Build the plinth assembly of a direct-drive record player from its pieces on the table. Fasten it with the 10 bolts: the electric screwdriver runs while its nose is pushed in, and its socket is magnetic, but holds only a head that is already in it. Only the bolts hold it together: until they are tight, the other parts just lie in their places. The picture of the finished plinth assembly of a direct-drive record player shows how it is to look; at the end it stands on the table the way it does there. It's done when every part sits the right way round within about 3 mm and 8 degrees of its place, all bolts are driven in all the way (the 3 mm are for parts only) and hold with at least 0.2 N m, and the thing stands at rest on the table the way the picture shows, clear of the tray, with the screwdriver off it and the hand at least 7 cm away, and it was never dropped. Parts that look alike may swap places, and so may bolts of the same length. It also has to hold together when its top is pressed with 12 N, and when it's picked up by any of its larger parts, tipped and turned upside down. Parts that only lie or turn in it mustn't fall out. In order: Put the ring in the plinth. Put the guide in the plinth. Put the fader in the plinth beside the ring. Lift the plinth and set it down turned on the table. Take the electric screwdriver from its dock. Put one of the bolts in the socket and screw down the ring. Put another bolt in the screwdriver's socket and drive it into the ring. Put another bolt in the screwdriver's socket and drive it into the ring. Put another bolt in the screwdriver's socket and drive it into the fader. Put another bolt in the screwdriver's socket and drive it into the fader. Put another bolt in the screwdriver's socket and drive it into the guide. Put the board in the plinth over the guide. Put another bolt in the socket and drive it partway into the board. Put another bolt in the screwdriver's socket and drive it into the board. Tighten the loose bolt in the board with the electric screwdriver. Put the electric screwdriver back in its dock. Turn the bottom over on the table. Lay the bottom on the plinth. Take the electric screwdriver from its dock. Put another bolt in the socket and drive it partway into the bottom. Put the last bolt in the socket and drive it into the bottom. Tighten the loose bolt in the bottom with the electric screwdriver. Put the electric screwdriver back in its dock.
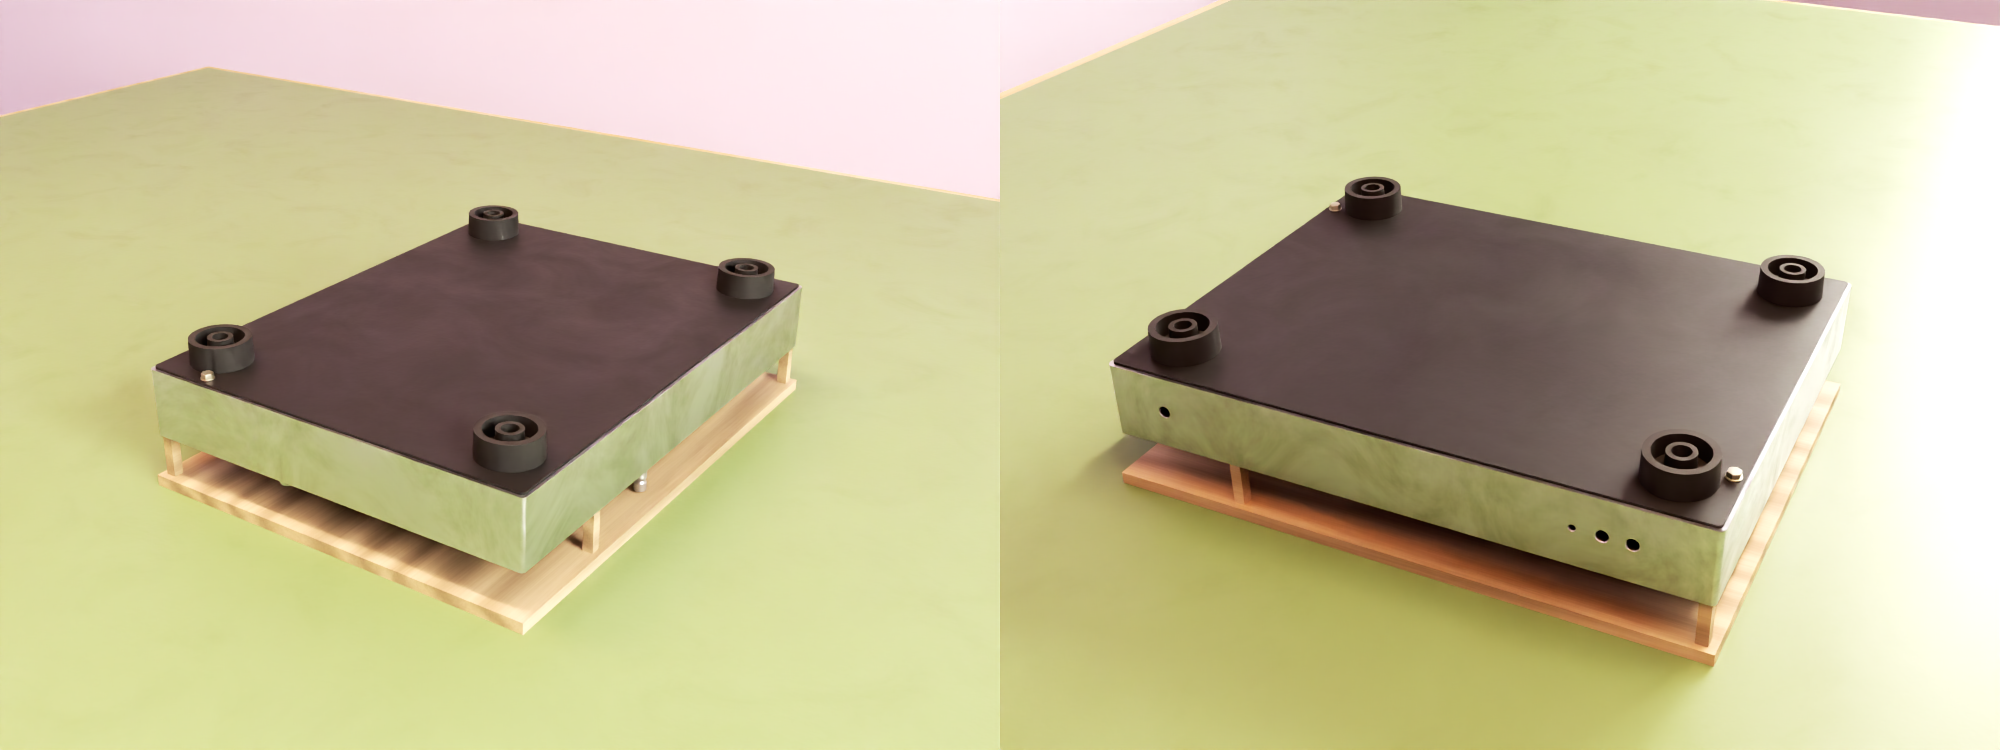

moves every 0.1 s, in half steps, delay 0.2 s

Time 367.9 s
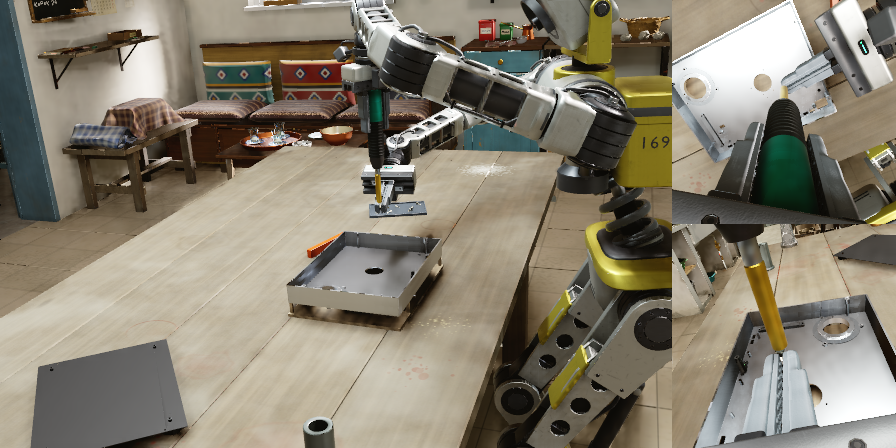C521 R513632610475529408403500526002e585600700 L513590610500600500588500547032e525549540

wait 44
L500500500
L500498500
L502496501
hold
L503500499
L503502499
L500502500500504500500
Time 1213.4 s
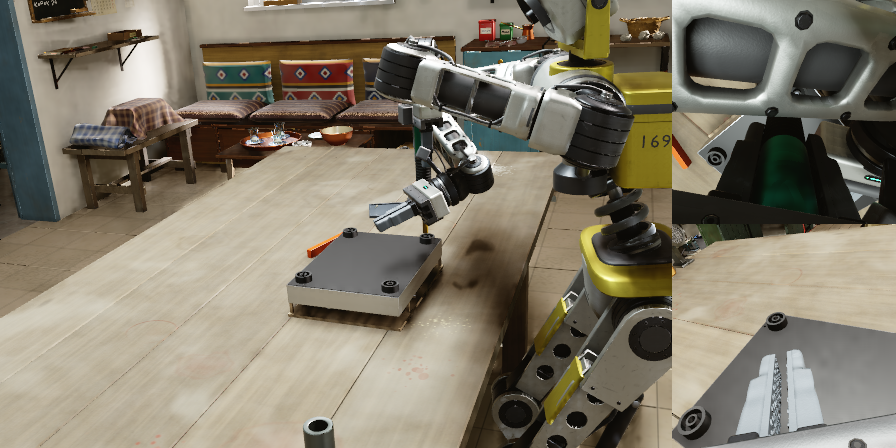C521 R509632585409535479479503598007e546586663 L536611616500600500523500403031e523553545

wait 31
L500498500
L499498502
L499500502
hold
L500500500
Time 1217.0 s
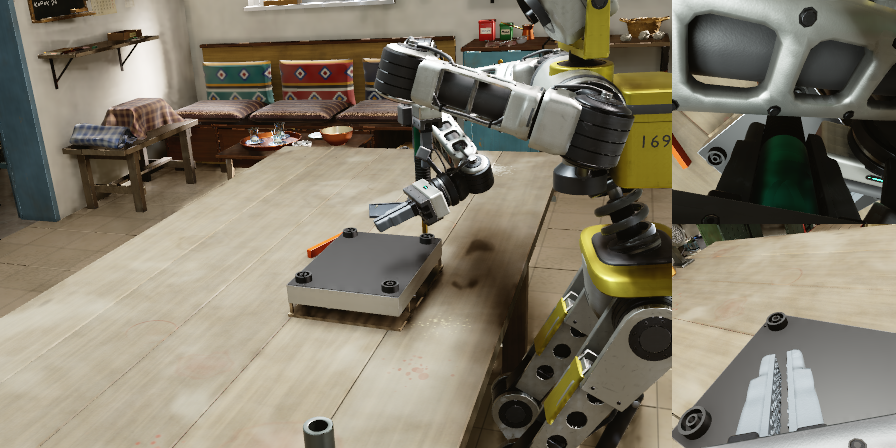C521 R509632585409535479479503598007e546586663 L536611616500600500524500403031e523553545

L500500500
hold
hold
hold
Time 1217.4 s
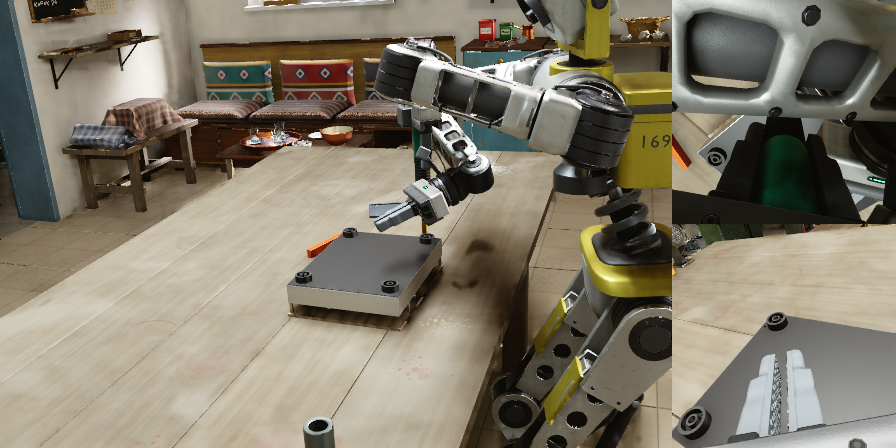C521 R509632585409535479479503598007e546586663 L536612616500600500524500403031e523554545

L501498498
hold
L502500501
hold
L501500503
hold
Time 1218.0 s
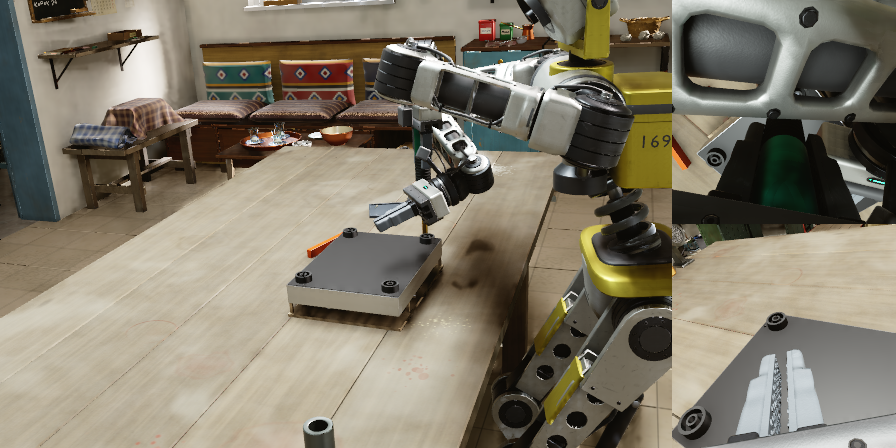C521 R509632585409535479479503598007e546586663 L536612616500600500523500403031e523554545

L500500500
hold
hold
hold
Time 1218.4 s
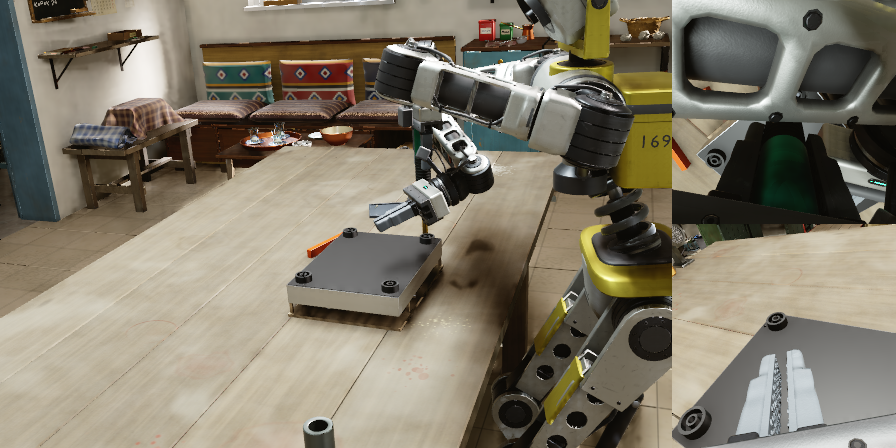C521 R509632585409535479479503598007e546586663 L536613616500600500524500403031e523554545

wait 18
L500500500
L500504500
L499504497
L496500494
L495500493
hold
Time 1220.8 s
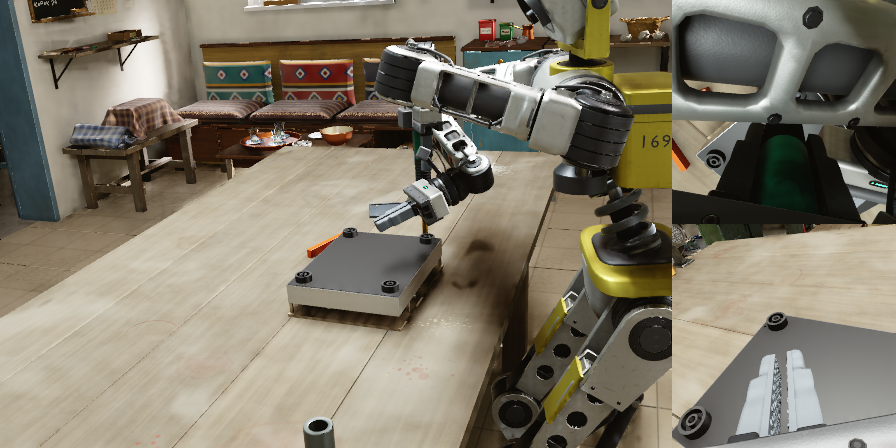C521 R509632585409535479479503598007e546586663 L536613616500600500523501403031e522554544

L497500496
L497500496
hold
L498500495
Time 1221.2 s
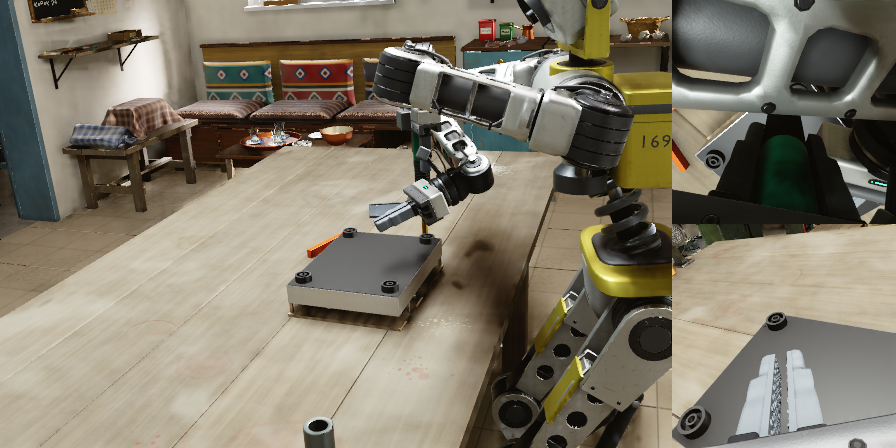C521 R509632585409535479479503598007e546586663 L535613615501600502523501403031e522555543

hold
L497500496
L499500502
L504500506
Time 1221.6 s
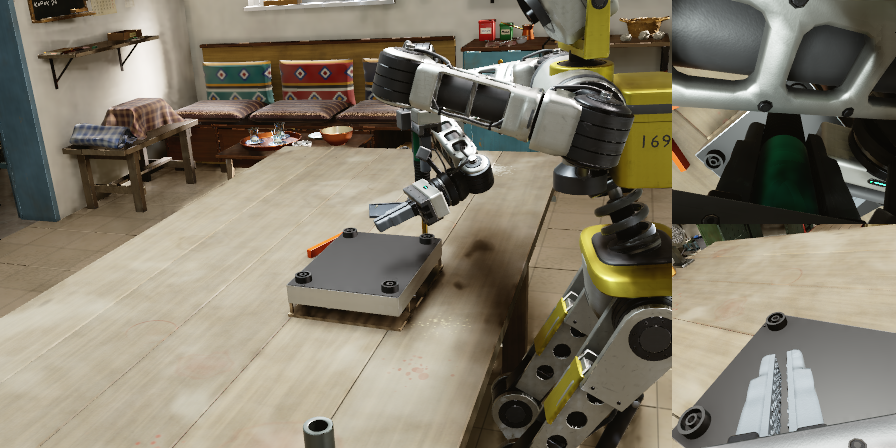C521 R509632585409535479479503598007e546586663 L535613615501600502523502403031e521555543

hold
hold
L498500499
hold
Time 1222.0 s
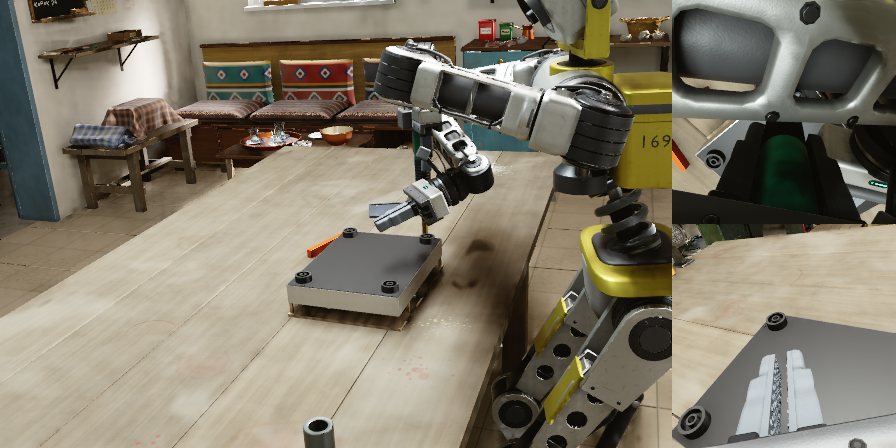C521 R509632585409535479479503598007e546586662 L536613616500600500523500403031e522554545

hold
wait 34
L497500501
L496500503
hold
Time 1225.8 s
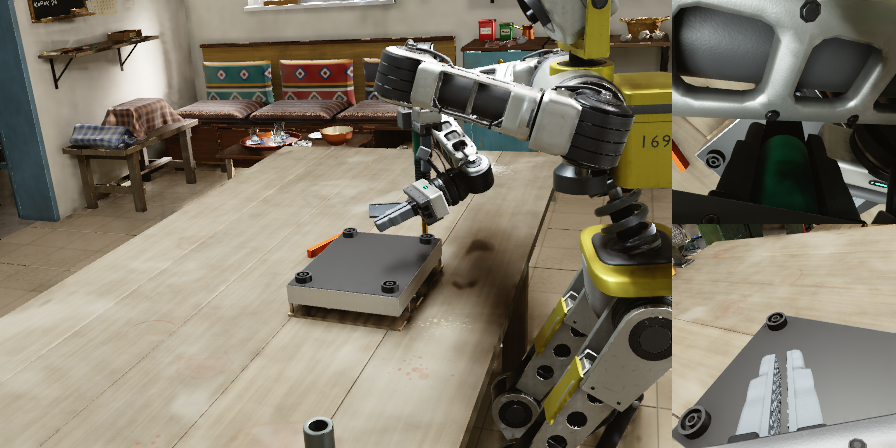C521 R509632585409535479479503598007e546586663 L536613616500600500523500403031e522554545

hold
L496500503
hold
hold
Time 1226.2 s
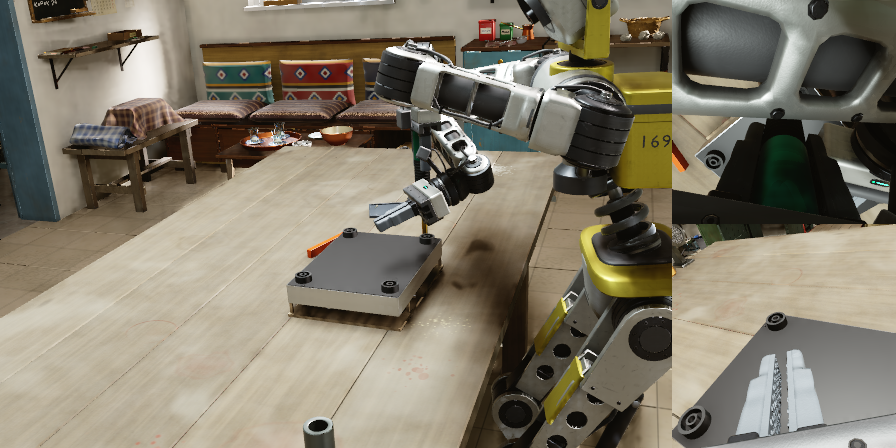C521 R509632585409535479479503598007e546586663 L536613616501600500524500403031e523555545

L498500504
hold
L499500502
L504500497
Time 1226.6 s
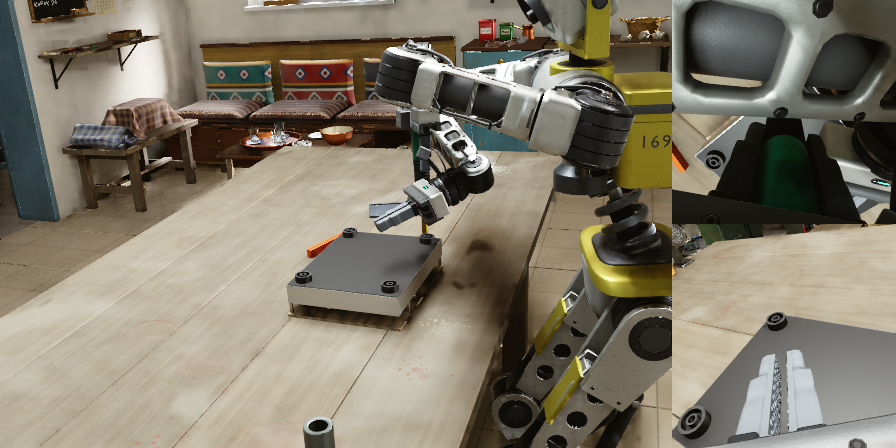C521 R509632585409535479479503598007e546586663 L535613616501600499524499403031e523555546

L504500495
hold
hold
hold
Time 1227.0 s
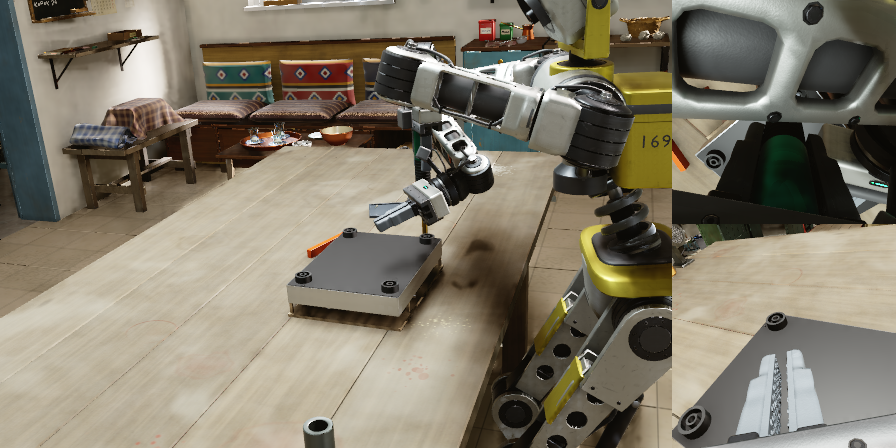C521 R509632585409535479479503598007e546586663 L536613616500600500523501403031e522554545

hold
hold
hold
hold
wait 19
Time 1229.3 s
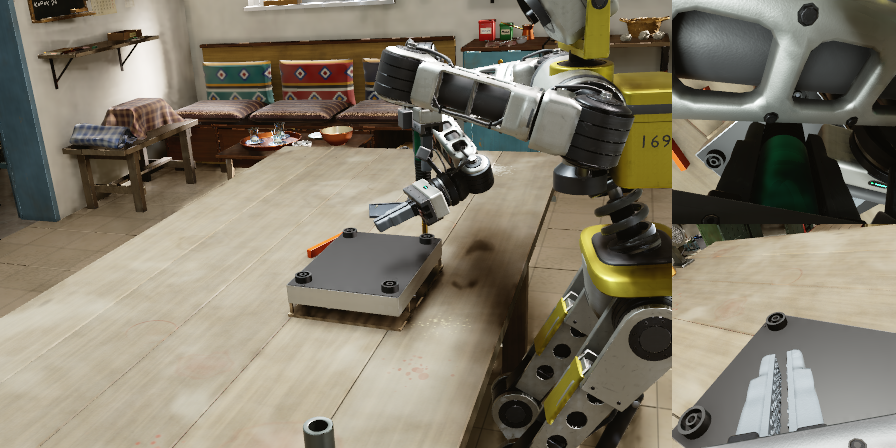C521 R509632585409535479479503598007e546586663 L536613616500600500524501403031e522554545

hold
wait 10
L497500501
L496500503
L496500505
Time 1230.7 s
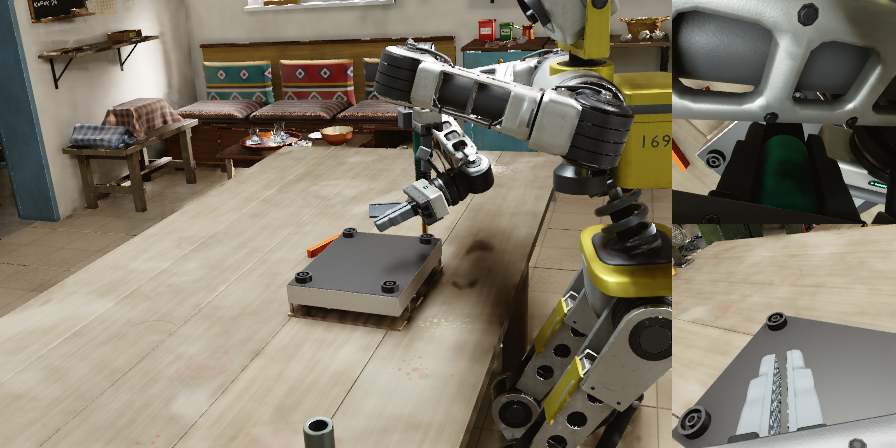C521 R509632585409535479479503598007e546586663 L536613616500600500523501403031e522554545

L496500505
hold
L496500503
L496500505
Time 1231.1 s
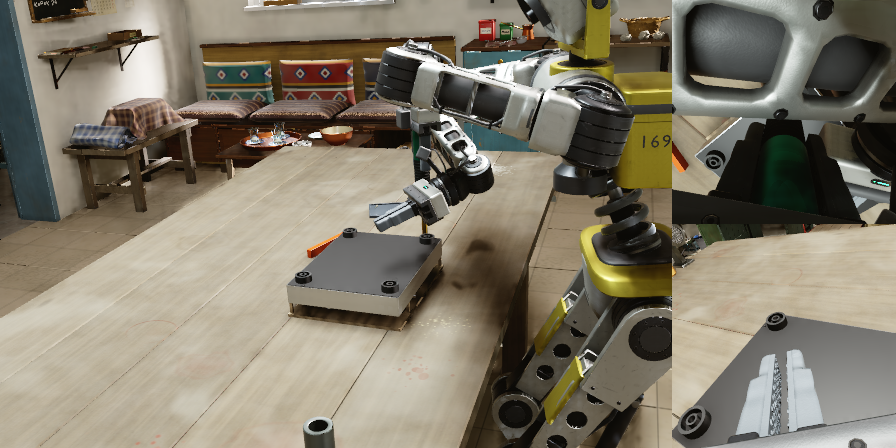C521 R509632585409535479479503598007e546586662 L535613616501600499524499403031e523555546

hold
hold
hold
L500500500
L504500495
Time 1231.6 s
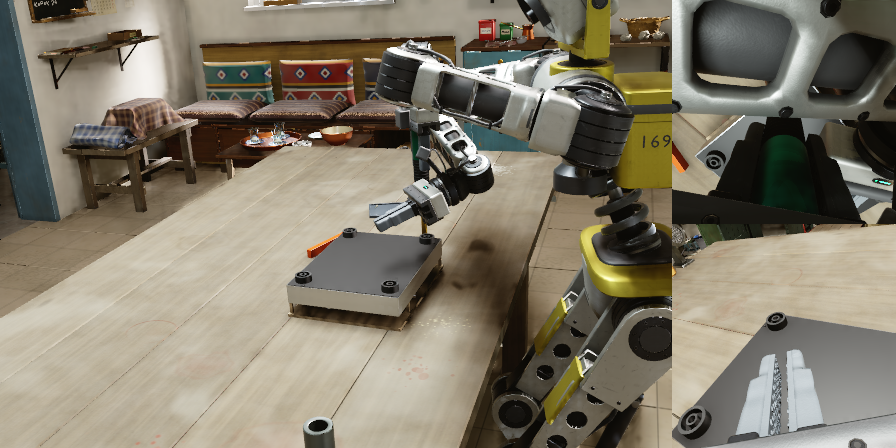C521 R509632585409535479479503598007e546586663 L535613616501600499524499403031e523555546

L504500495
hold
hold
hold
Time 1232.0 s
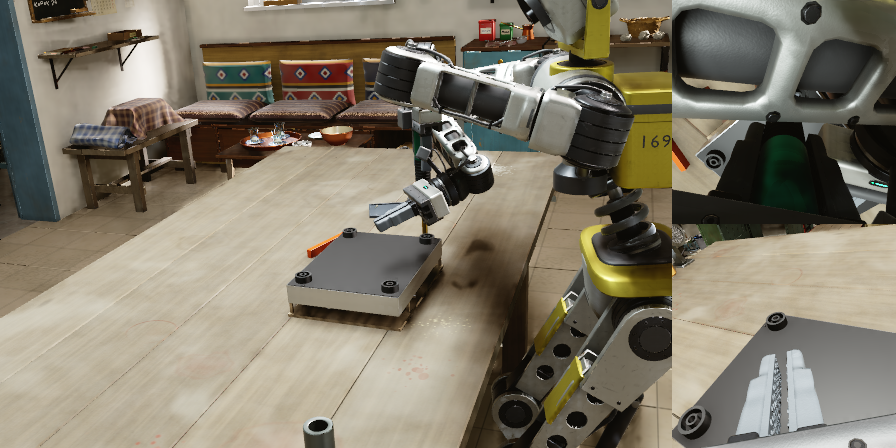C521 R509632585409535479479503598007e546586663 L536613616500600500523500403031e522554545

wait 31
L500502500
L500504500
L500506500
L500508500
L500508500
hold
hold
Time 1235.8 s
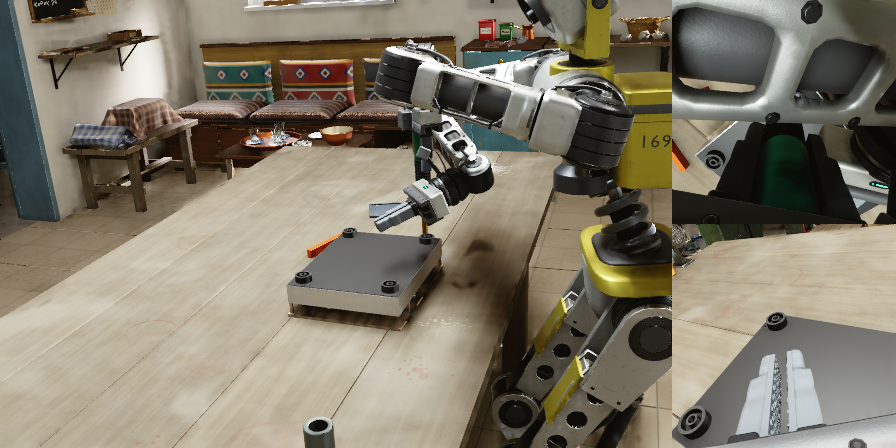C521 R509632585409535479479503598007e546586663 L536614616500600500524500403031e522555545

hold
hold
hold
L500506500
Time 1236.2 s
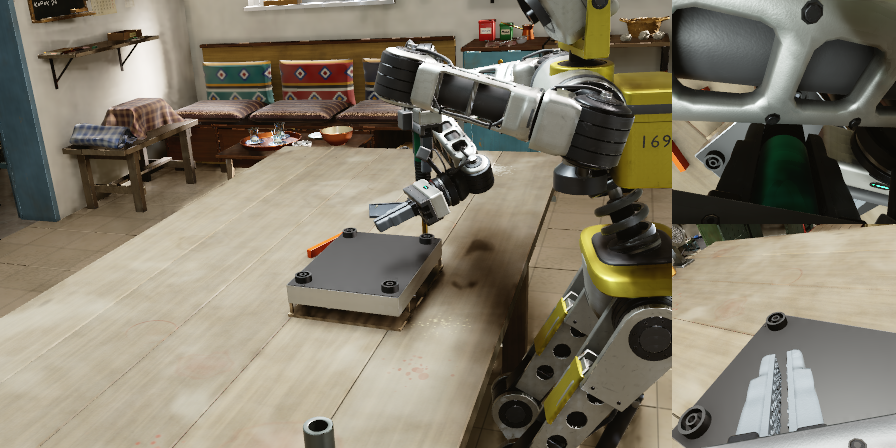C521 R509632585409535479479503598007e546586663 L536614616500600500524500403031e522555545

hold
hold
hold
L500506500
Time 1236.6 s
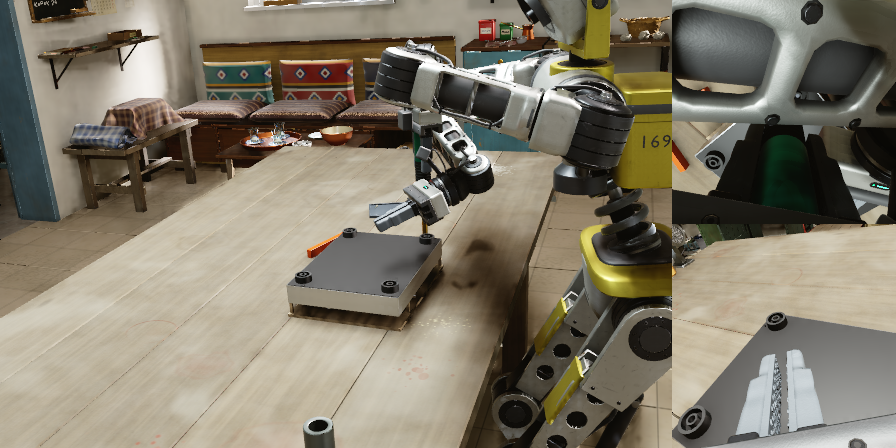C521 R509632585409535479479503598007e546586663 L536614616500600500524500403031e522555545

hold
hold
L500506500
hold
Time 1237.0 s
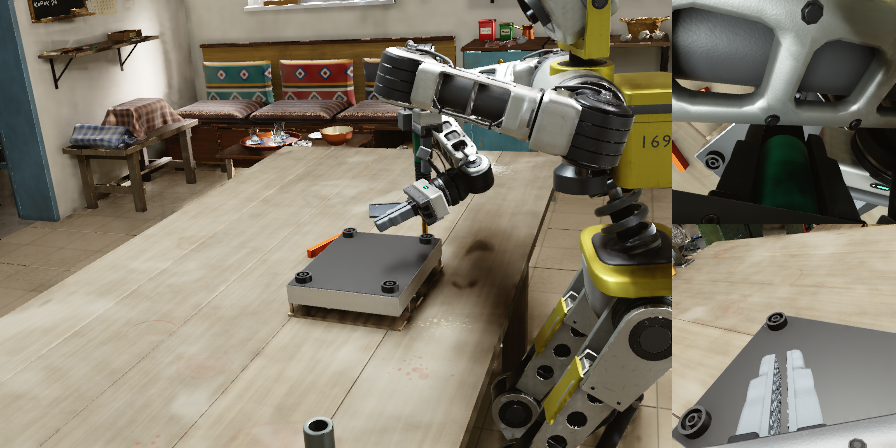C521 R509632585409535479479503598007e546586663 L536614616500600500524500403031e522555545

hold
hold
hold
L500504500
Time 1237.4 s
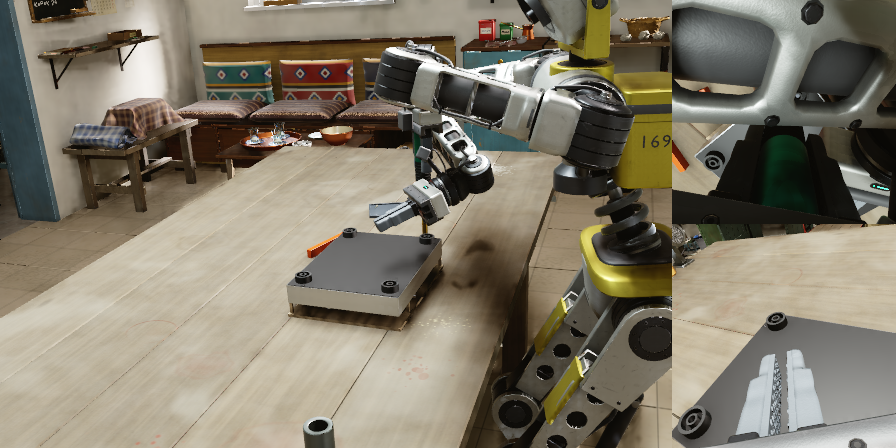C521 R509632585409535479479503598007e546586663 L536614616500600500524500403031e522555545

L500500500
L500498500
L498498499
L498498499
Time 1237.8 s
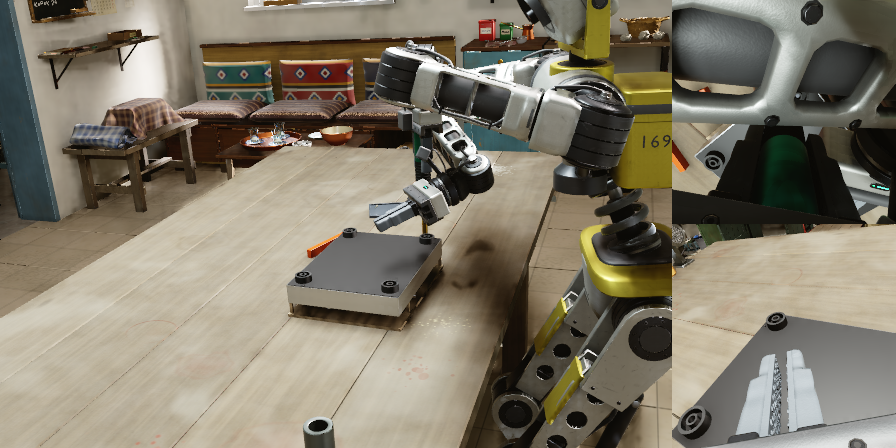C521 R509632585409535479479503598007e546586663 L536614616500600500524500403031e522555545

hold
hold
hold
L500498500
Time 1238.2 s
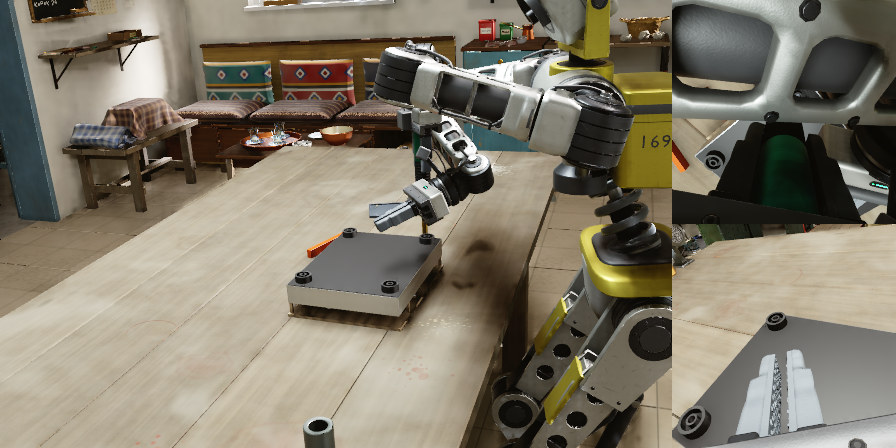C521 R509632585409535479479503598007e546586663 L536614616500600500523500403031e522555545

hold
hold
hold
hold
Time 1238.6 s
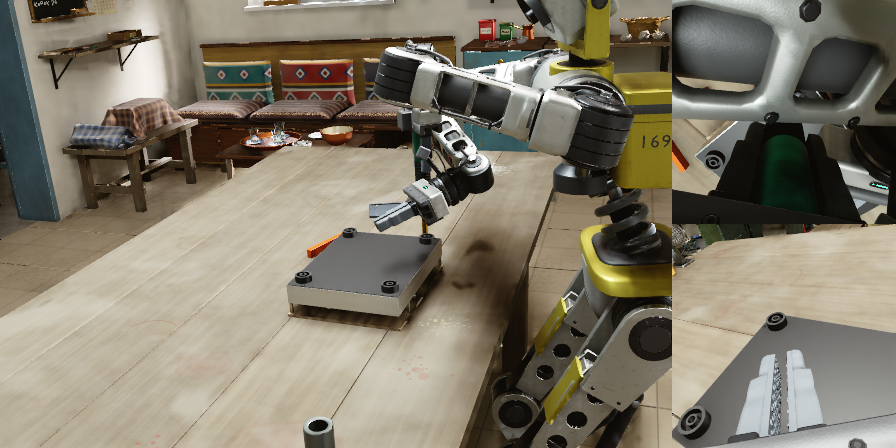C521 R509632585409535479479503598007e546586663 L536614616500600500524500403031e522555545

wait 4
L500496500
L500492500
L500486500
L502480501
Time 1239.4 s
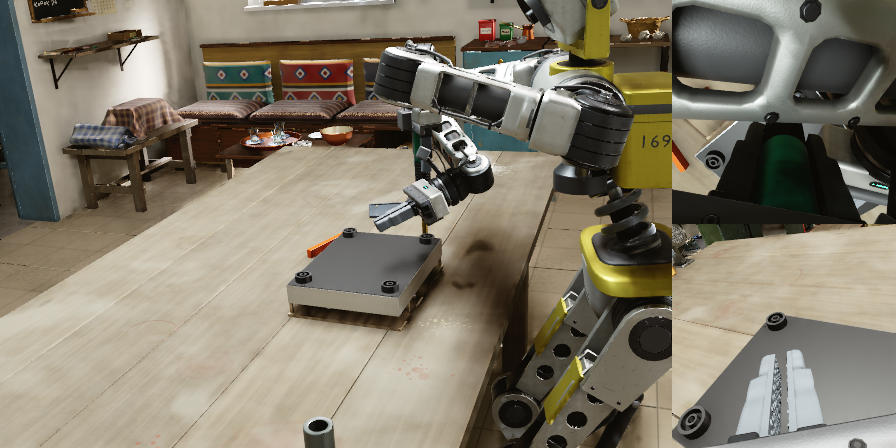C521 R509632585409535479479503598007e546586663 L536614616500600500524500403031e522555545

L502482501
hold
L501496498
hold
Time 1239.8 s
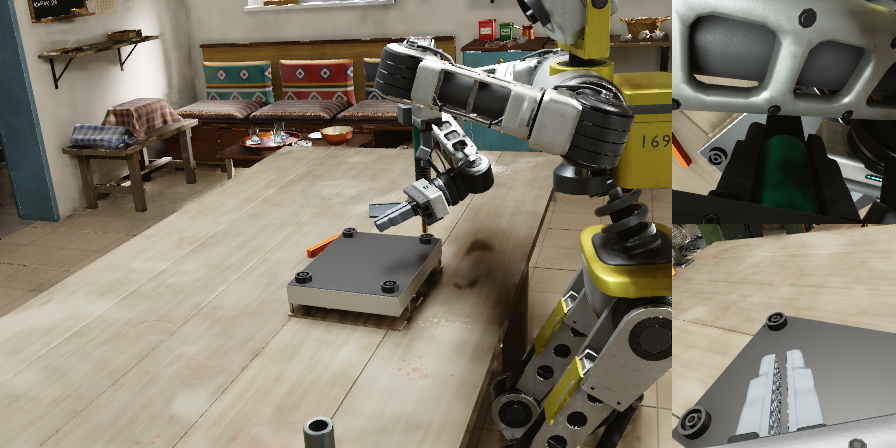C521 R509632585409535479479503598007e546586663 L536611616500600500524500403031e523553545

L500498500
hold
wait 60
L500494500
L495482497
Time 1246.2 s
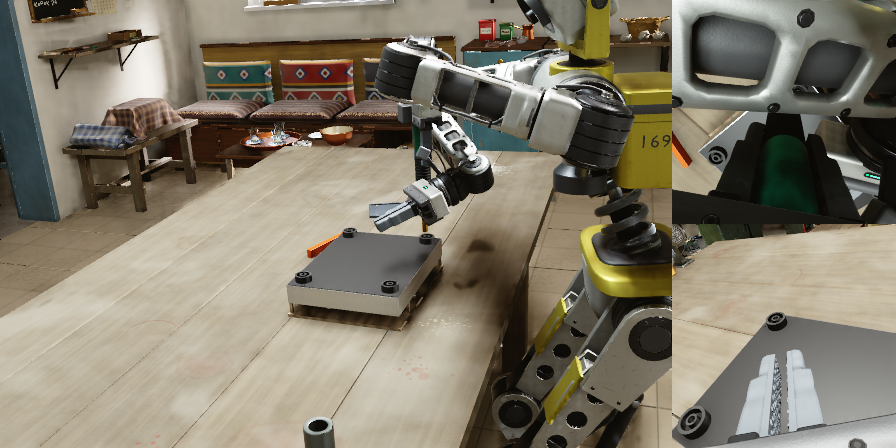C521 R509632585409535479479503598007e546586663 L536610616500600500524500403031e523553545

L486468493500498500500
L458464486500494500500
L430468480500490500500
L415472474500488500500
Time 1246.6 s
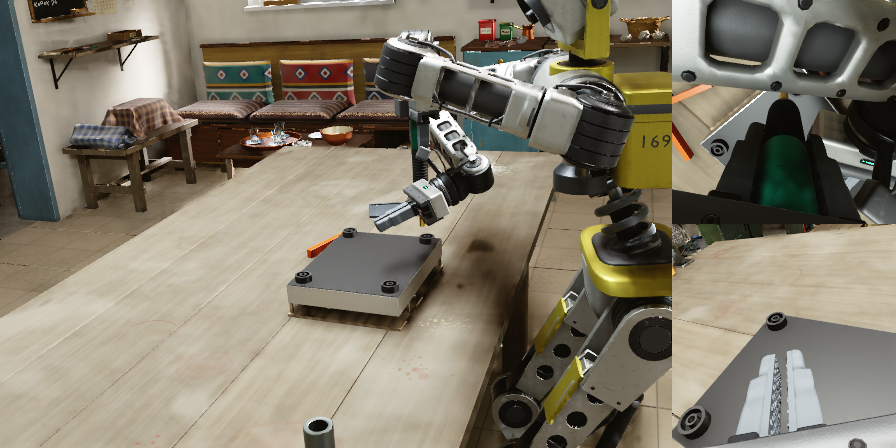C521 R509632585409535479479503598007e546586663 L532605614500600500525500403031e522551543

L411472473500486500500
L409470472500486500500
L409468472500486500500
L411470468499486502500
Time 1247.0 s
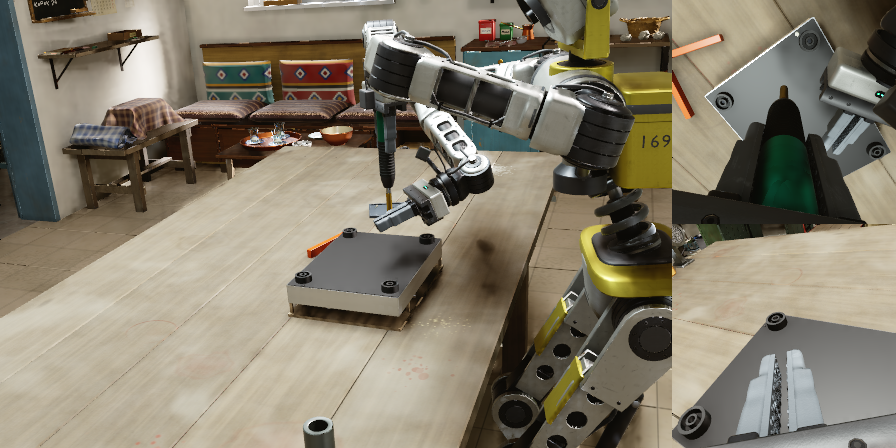C521 R509632585409535479479503598007e546586663 L515600609500600500534500406031e520551538

L414472461499486502500
L419474452500484500500
L425476444500482500500
L429480435499482502500
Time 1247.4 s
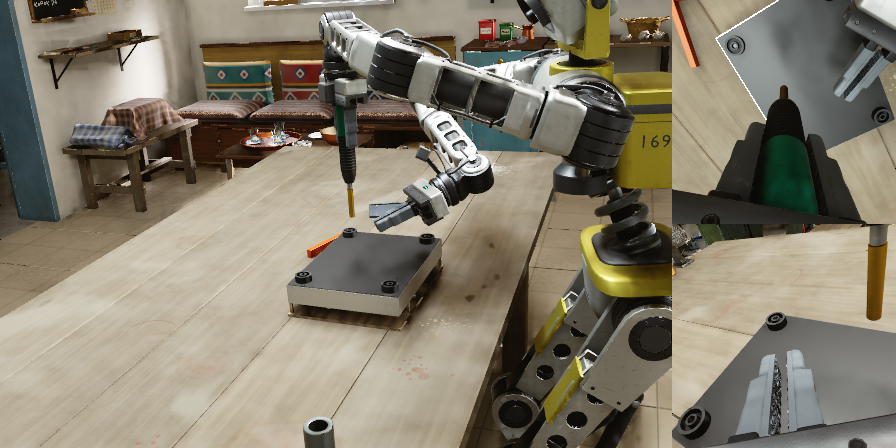C521 R509632585409535479479503598007e546586663 L494593600500600500545500411031e519550534

L435482427499480502500
L442486421500480500500
L451488417500480500500
L460494412500478500500
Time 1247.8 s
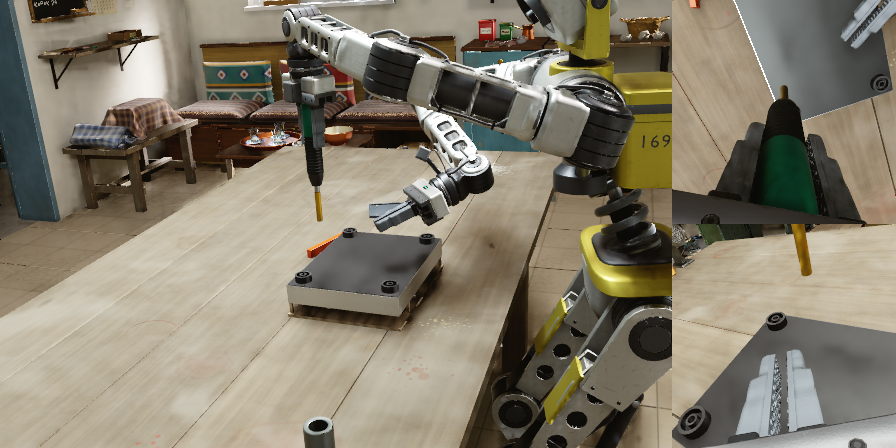C521 R509632585409535479479503598007e546586663 L481590587500600500556500417031e518549528

L469496407500478500500
L479500405500480500500e499496420
L489504404500480500500
L500506402500480500500
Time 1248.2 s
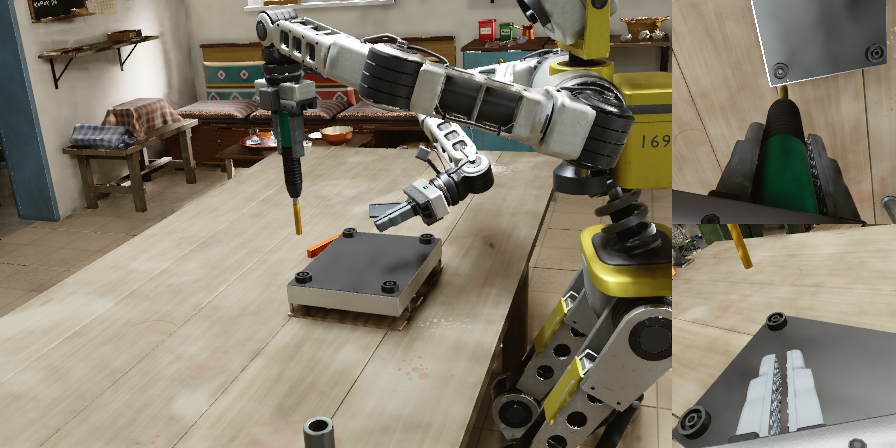C521 R509632585409535479479503598007e546586663 L472590565500600500570500429031e515549509

L509510402500482500500
L519512405500484500500
L529516407498484499500
L535518413498486499500e535508413
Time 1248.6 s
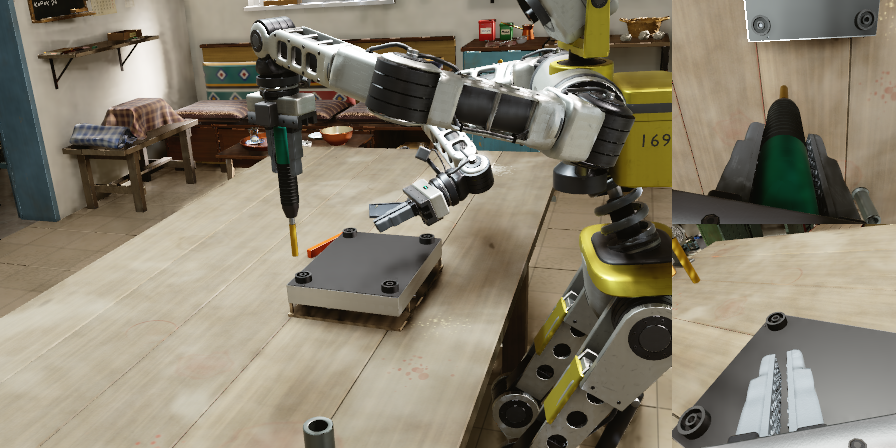C521 R509632585409535479479503598007e546586662 L473592544499600500579501439031e518551489

L538518416500486500500
L543518416500486500500
L543518416501486498500
L538518421501488498500
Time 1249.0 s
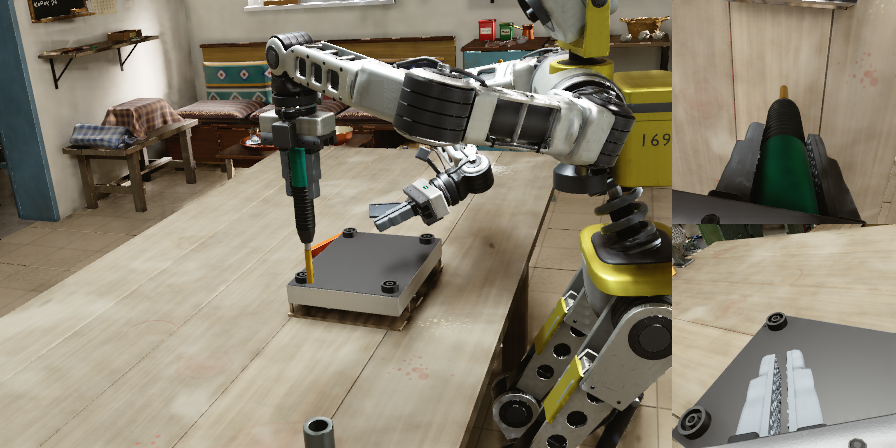C521 R509632585409535479479503598007e546586662 L480596527499600500585501447031e524553474

L533516432498490499500
L523510453498494499500
L513504473500496500500
L505500489
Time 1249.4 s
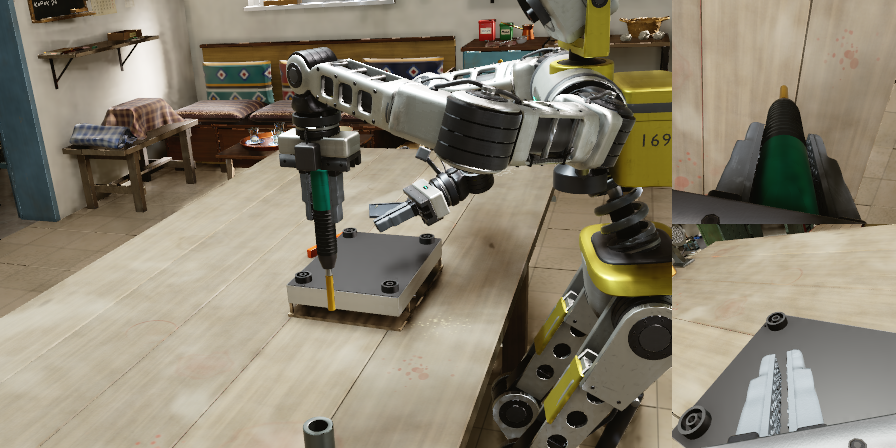C521 R509632585409535479479503598007e546586662 L488601510499600500589501455031e536558457

hold
hold
hold
hold
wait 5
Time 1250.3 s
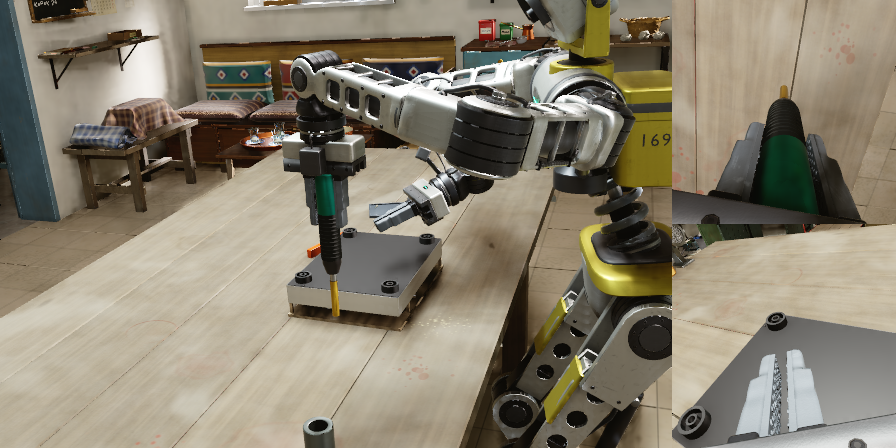C521 R509632585409535479479503598007e546586662 L489601509499600500589501455031e537559456

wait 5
R496500509493504497500
R490500520486508491500
R487502532479512488500
R483504541475516483500
R479504543473518483500
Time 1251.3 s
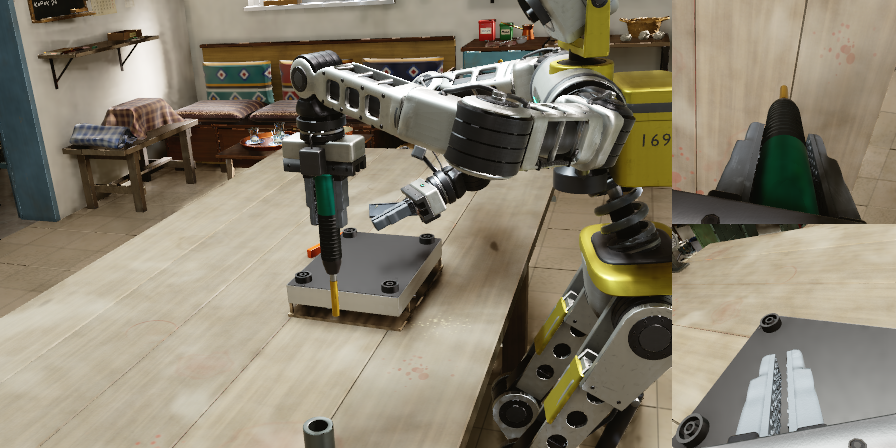C521 R507632589409538481485514598007e549585667 L489601509499600500589501455031e537559456

R478502545471518482500
R479502543471518482500
R481500544470518483500
R481502544472518484500
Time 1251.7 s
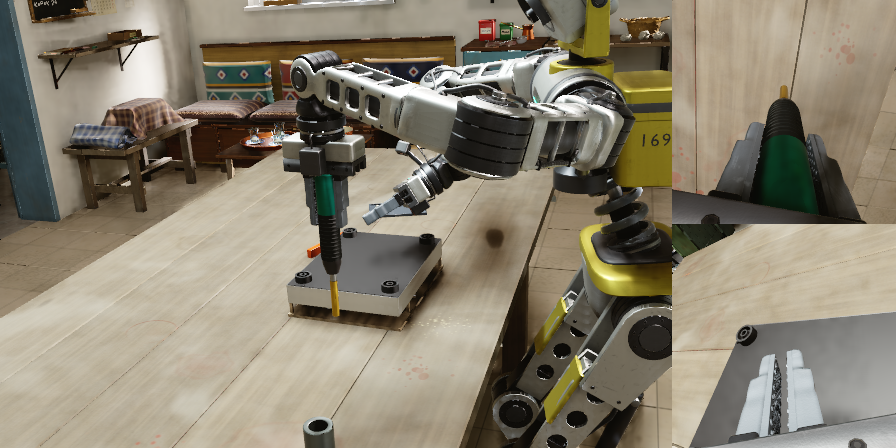C521 R503633598413546484500533594007e555584674 L489601509499600500589501455031e537559456

R481504544473518483500
R484506543473518483500
R485506544472520484504
R485506544472520484500
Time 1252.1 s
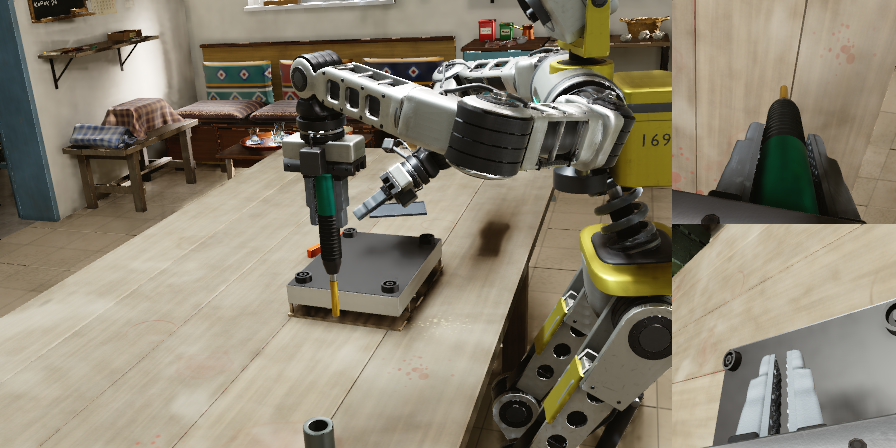C521 R499633607417553485517551584007e563582681 L489601509499600500589501455031e537559456

R485506541473520483500
R486506542473522483500
R489506541475522483500
R490506544475524483500
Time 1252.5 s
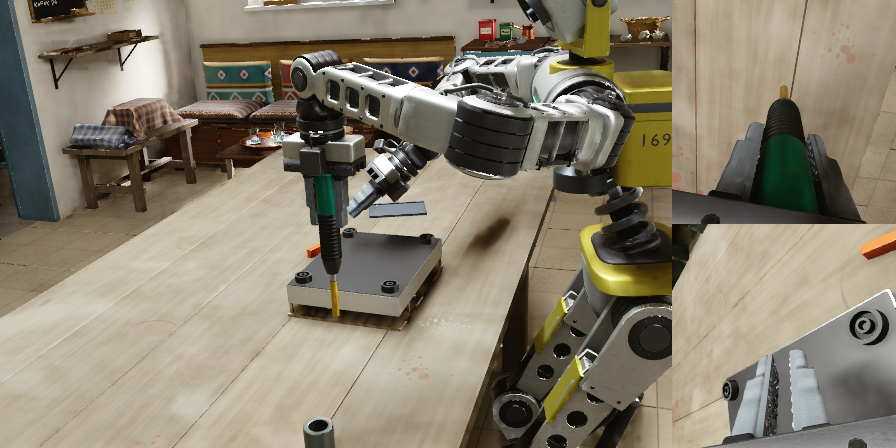C521 R496634616422560485536564568011e570580686 L489601509499600500589501455031e537559456

R492506545477524484500
R493508543477524484500
R493508543477526484500
R494506544477526484500
